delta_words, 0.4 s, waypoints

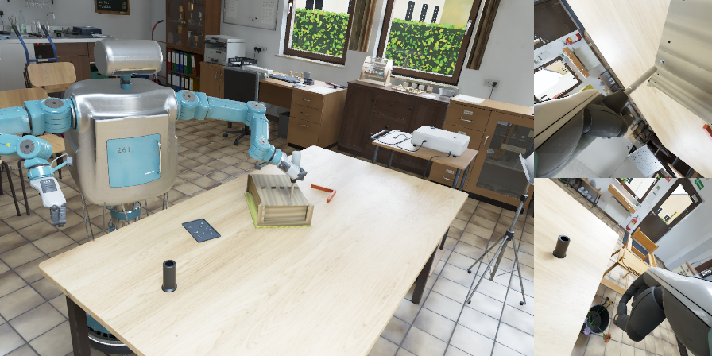R -522 623 955, 0 100 0, 62 0 -78, 0, tips 18 40 105, 19 51 108, 7 44 66. L 213 613 1476, 72 28 64, -56 -30 77, 0, tips 37 -65 102, 19 -34 74, 5 -35 72. Base. Camera 841, 4 40 91, 100 -10 0

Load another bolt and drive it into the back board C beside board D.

R right 17 down 8 away 20 tipaway 1 ccw 2t500497501i499505500m500499504 L left 3 up 22 near 7 cw 1t498493496i501491477m501493477 B500500500
